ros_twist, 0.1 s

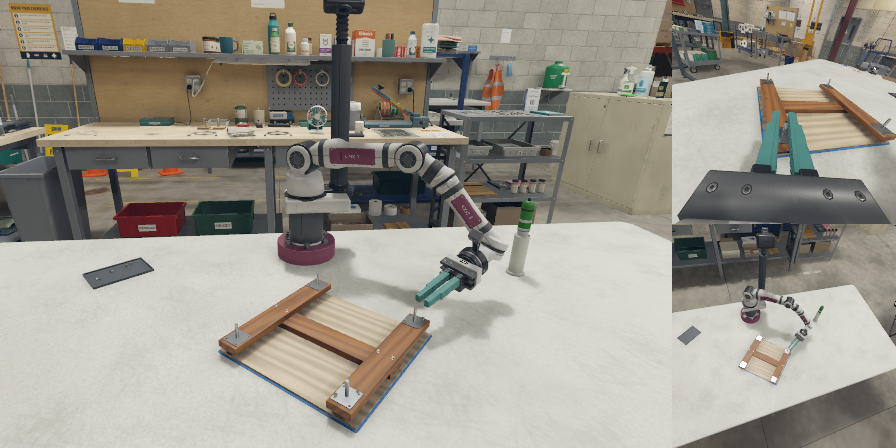R 417 216 845, 52 -83 -21, -84 -54 8, 11. Camera 1093 -66 1278, -92 13 -36, 13 99 2

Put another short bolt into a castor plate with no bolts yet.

twist: {linear: {x: 0.015, y: -0.104, z: 0.030}, angular: {x: -0.41, y: 0.36, z: 0.36}}
gripper: {position: 0.011}
